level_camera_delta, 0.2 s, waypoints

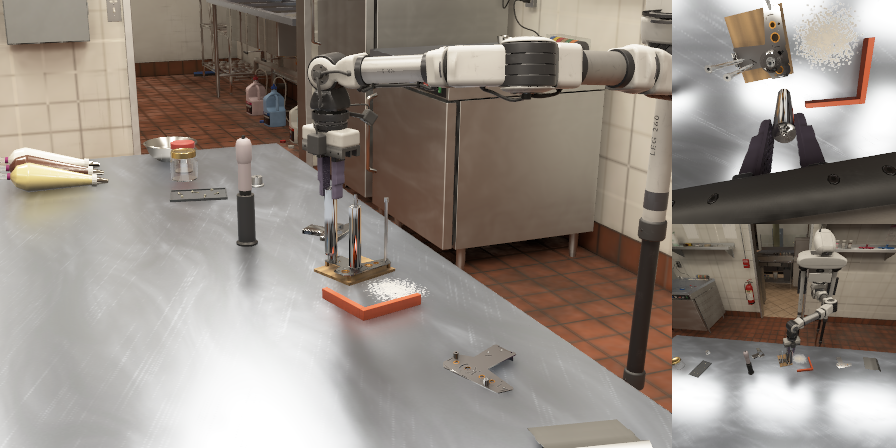R -12 456 1659, 0 100 0, 68 0 -74, 24. Base. Camera 648, 0 30 95, 100 1 0

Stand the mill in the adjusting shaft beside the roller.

R510507511500500500490 B500500500
